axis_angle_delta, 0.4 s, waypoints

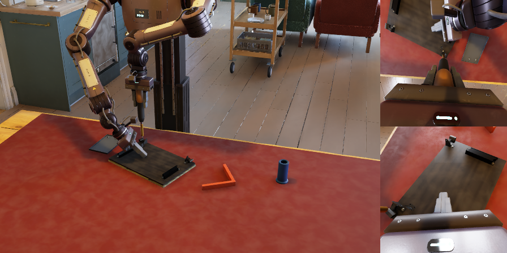R 428 64 31, -17 63 -76, 97 26 0, 0. L 321 16 208, 1 0 -100, 1 -100 0, 34. Base. Camera 1922 746 1007, -85 -27 -46, -30 95 -1

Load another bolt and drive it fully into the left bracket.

right position: -0.1 -0.1 -0.5; rotation: -0.97 -0.20 -0.12 0.6; gripper: 0.0
left position: 0.0 0.0 0.1; gripper: 0.0
base: 0.0 0.0 0.0
